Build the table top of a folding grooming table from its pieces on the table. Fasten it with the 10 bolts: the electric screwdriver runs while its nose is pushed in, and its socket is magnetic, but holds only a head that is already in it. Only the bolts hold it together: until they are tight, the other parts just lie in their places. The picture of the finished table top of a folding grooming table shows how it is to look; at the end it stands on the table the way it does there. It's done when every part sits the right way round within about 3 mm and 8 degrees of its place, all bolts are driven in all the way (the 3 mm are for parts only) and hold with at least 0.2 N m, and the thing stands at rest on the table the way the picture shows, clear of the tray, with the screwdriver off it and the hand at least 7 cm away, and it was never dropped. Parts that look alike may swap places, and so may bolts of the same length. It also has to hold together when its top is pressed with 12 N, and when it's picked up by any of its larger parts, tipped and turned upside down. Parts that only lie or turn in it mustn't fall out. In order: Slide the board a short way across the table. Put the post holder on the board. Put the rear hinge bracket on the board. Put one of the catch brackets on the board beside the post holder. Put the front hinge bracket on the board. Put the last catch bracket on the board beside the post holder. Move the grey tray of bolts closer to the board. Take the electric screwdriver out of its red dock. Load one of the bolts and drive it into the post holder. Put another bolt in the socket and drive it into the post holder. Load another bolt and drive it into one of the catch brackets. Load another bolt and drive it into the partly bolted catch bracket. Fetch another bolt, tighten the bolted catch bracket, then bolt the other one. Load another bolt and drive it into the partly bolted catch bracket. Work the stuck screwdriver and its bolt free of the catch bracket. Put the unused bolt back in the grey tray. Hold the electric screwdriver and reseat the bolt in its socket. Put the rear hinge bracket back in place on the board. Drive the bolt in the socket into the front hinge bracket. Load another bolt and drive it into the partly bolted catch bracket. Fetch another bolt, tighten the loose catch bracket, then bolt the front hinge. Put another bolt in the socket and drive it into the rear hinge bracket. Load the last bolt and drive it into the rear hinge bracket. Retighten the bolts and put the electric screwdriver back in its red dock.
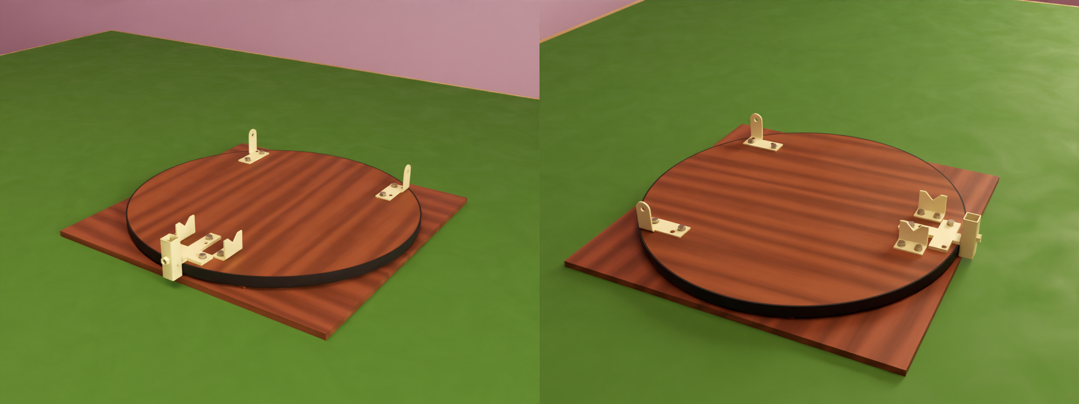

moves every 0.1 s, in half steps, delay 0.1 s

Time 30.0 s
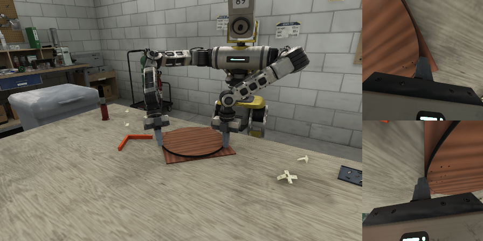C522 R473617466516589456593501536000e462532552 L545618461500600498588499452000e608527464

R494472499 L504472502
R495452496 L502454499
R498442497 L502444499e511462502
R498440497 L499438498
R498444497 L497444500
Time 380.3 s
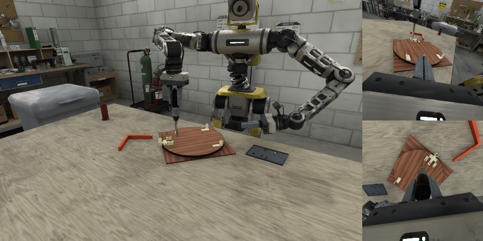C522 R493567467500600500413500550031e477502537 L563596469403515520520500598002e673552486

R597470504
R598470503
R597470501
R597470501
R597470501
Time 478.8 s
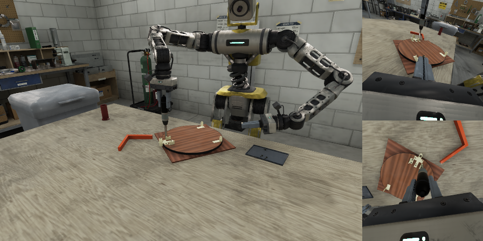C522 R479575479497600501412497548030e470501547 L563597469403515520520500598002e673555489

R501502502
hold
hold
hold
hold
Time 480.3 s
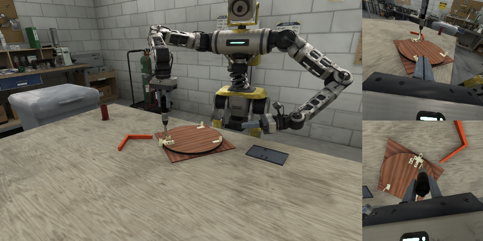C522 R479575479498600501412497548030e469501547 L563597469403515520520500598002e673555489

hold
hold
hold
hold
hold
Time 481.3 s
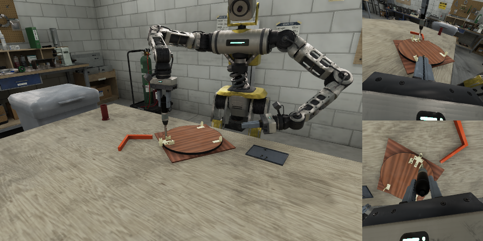C522 R479575479498600501412497548029e469501547 L563597469403515520520500598002e673555489

hold
hold
hold
hold
hold
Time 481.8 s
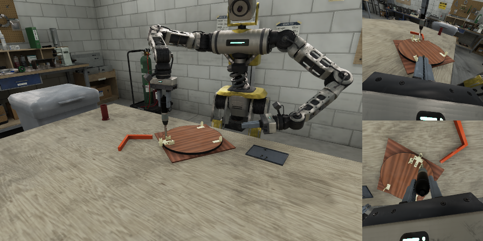C522 R479575479498600501412497548030e469501547 L563597469403515520520500598002e673555489

hold
hold
hold
hold
hold
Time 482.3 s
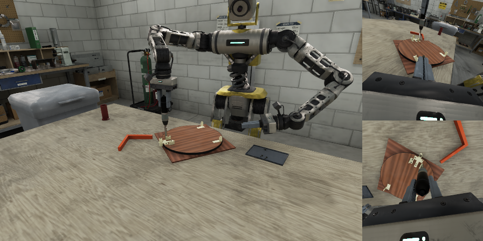C522 R479575479498600501412498548030e469501548 L563597469403515520520500598002e673555489

hold
hold
hold
hold
hold
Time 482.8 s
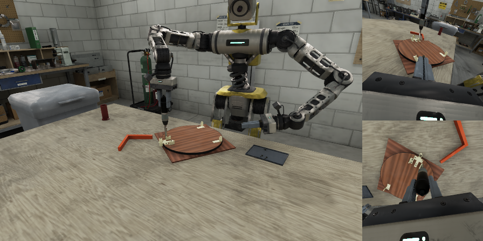C522 R479575479498600501412497548030e469501547 L563597469403515520520500598002e673555489

hold
hold
hold
hold
hold
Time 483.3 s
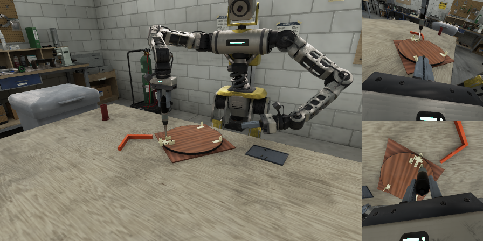C522 R479575479498600501412497548030e469501548 L563597469403515520520500598002e673555489

hold
hold
hold
R500504500495500496500
hold
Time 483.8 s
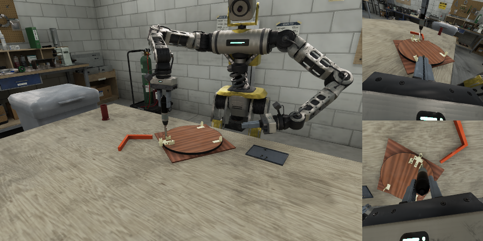C522 R479575479497600501412497548030e469501547 L563597469403515520520500598002e673555489

hold
hold
hold
hold
hold
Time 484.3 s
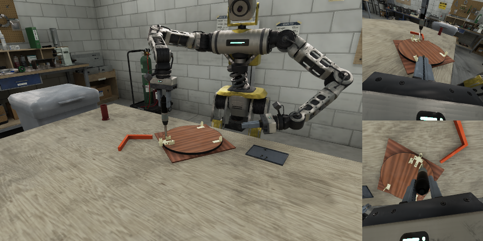C522 R479574479498600501412497548030e469501548 L563597469403515520520500598002e673555489

hold
hold
hold
hold
hold
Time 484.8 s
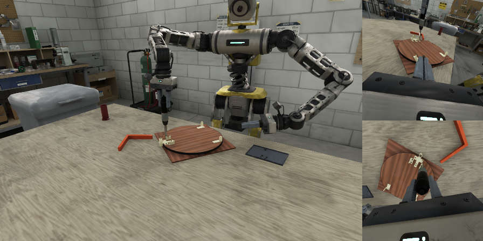C522 R479574479498600501412498548030e469501548 L563597469403515520520500598002e673555489

hold
R499508498
R499506498
hold
hold
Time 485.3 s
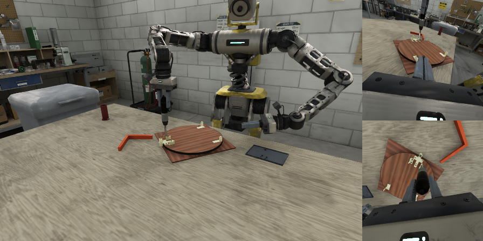C522 R479575479498600501412498548030e469501548 L563597469403515520520500598002e673555489

hold
hold
R500506500
hold
hold
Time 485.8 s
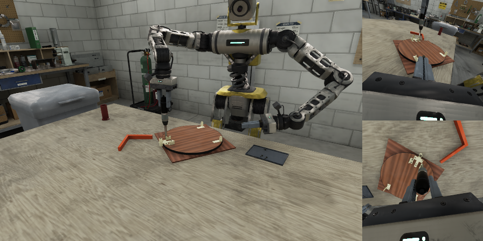C522 R479574479498600501412498548030e469501548 L563597469403515520520500598002e673555489

hold
hold
hold
hold
hold
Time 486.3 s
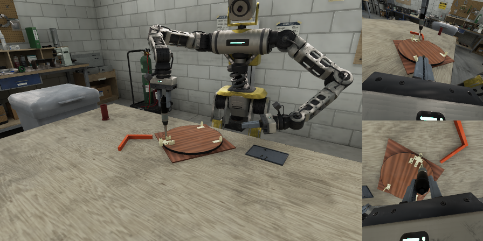C522 R479574479498600501412498548029e469501547 L563597469403515520520500598002e673555489

hold
hold
hold
hold
hold
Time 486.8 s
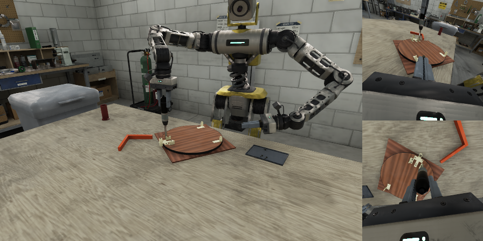C522 R479574479498600501412498548030e469501547 L563597469403515520520500598002e673555489

hold
hold
hold
hold
hold
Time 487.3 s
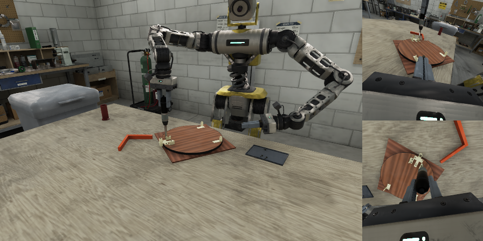C522 R479574479498600501412498548030e469501547 L563597469403515520520500598002e673555489

hold
hold
hold
hold
L496500501
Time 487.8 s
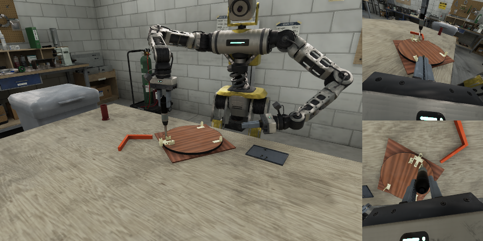C522 R479574479498600501412498548030e469501548 L563597469403515520520500598002e673555489

L485502503500500497500
L468504506500498493500
L443506510498496487500
L425508513497496482500
L412508515497496480500
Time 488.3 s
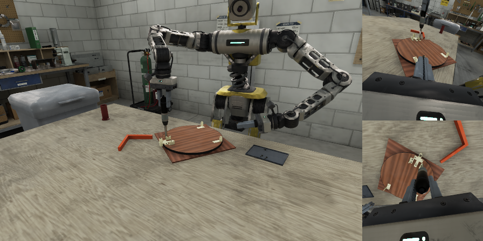C522 R479574479498600501412498548030e469501548 L556598471404520518519500598002e670556486

L403508516498496477500
L401508517498496477500
L405510515497494475500
L405512515497494475500
L405514515497494475500e345406437
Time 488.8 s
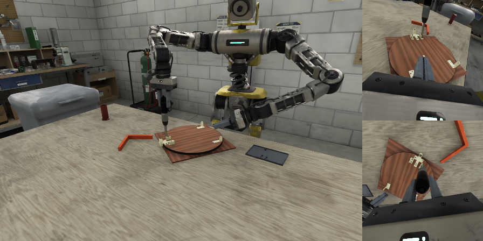C522 R479574479498600501412498547030e469501548 L531600475409539514515498599002e647549468

R499508498 L405514515497494475500
R500506497 L407514516496494474500
L411510513494494475500
L415512512496494478500
L428520513497496482500
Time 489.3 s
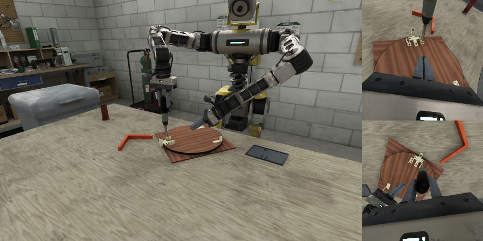C522 R479574479499600501412498547031e469501548 L506603480419558508509499600002e605526461

L445526510498496487500
L468532506499498491500
L484536505
L495534504
L500526503
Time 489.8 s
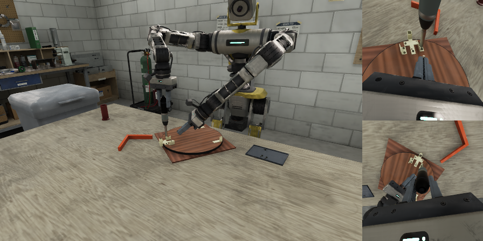C522 R479574479499600501412498548031e469501548 L493610482426567505507500600002e586523471

L498518501
L497512500
L498510501
L498506501
L498508501
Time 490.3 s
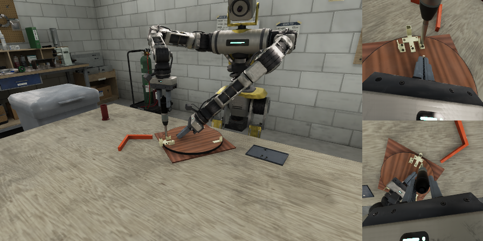C522 R479574479499600501412498548031e469501548 L492614482425566505507500600002e586528472

hold
L500510500
hold
hold
hold
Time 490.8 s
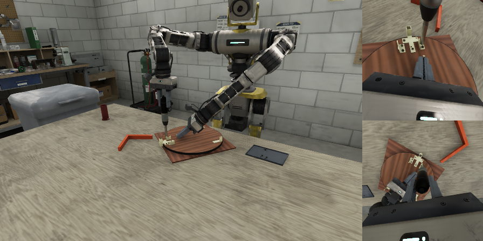C522 R479574479499600501412498548031e469501548 L492614482425566505507500600002e586529472

hold
hold
hold
hold
hold
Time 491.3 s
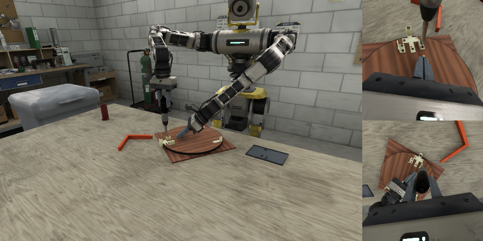C522 R479574479499600500412499547031e469501548 L492614482425566505507500600002e586529472

hold
hold
hold
hold
hold
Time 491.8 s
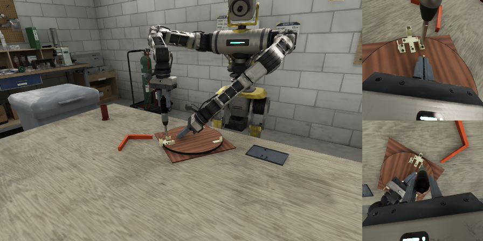C522 R479574479499600501412499547030e469501548 L492614482425566505507500600002e586529472

hold
hold
hold
hold
hold
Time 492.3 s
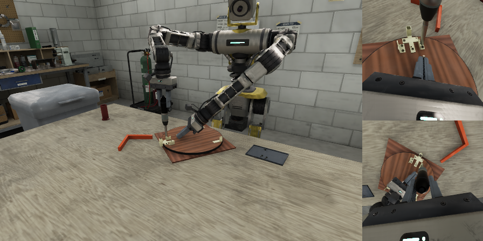C522 R479574479499600501412498548031e469501548 L492614482425566505507500600002e586529472

hold
hold
hold
hold
hold
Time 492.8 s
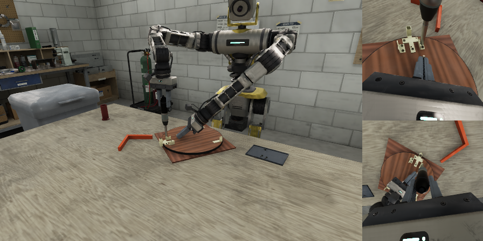C522 R479574479499600501412499548031e469501548 L492614482425566505507500600002e586529472

hold
hold
hold
hold
hold
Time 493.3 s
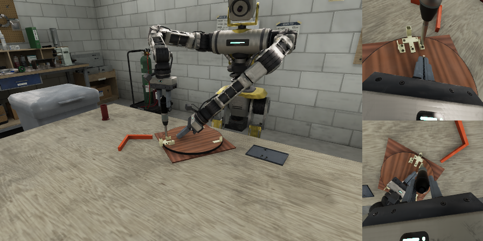C522 R479574480499600501412499548031e469501548 L492614482425566505507500600002e586529472

hold
hold
hold
hold
hold
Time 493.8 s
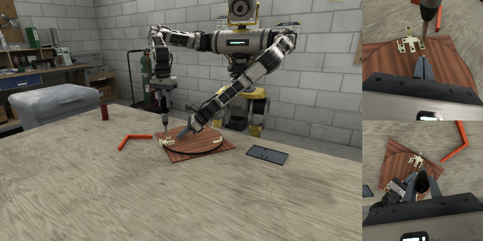C522 R479574479499600501412498547031e469501548 L492614482425566505507500600002e586529472

hold
hold
hold
hold
hold
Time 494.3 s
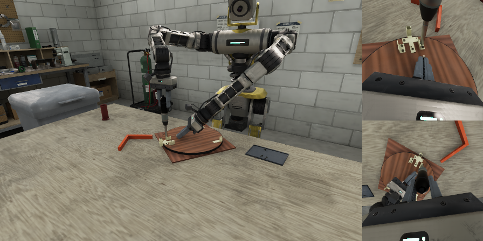C522 R479574479499600501412498548031e469501548 L492614482425566505507500600002e586529472

hold
hold
hold
hold
hold
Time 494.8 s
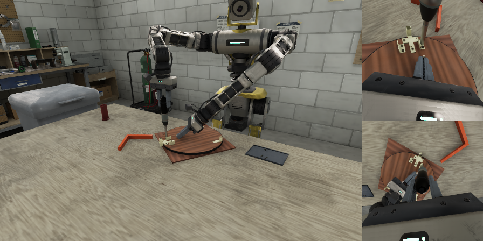C522 R479574479499600501412498548031e469501548 L492614482425566505507500600002e586529472

hold
hold
L501510502500500497500
hold
hold
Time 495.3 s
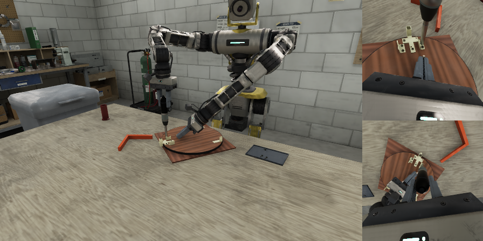C522 R479574480499600501412498548031e469501548 L492614482425566505506500600002e585529472

hold
hold
hold
hold
hold
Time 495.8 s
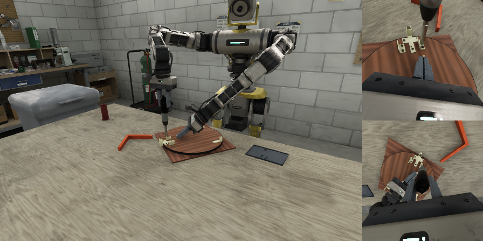C522 R479574479499600501412498548031e469501547 L492614482425566505506500600002e585529472

hold
L501512502
hold
L500514503
L500516503
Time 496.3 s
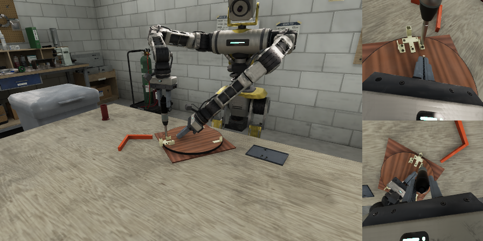C522 R479574479499600501412498548031e469501548 L492614482425566504506500600002e585529472

L500518503
hold
hold
hold
hold
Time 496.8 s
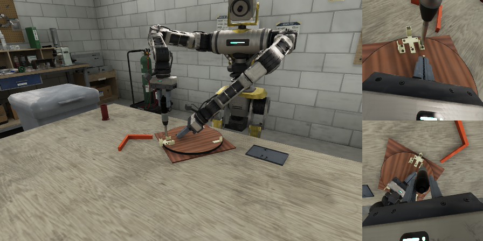C522 R479574479499600501412498548031e469501548 L492614482425566504506500600002e585529472

hold
hold
hold
hold
hold
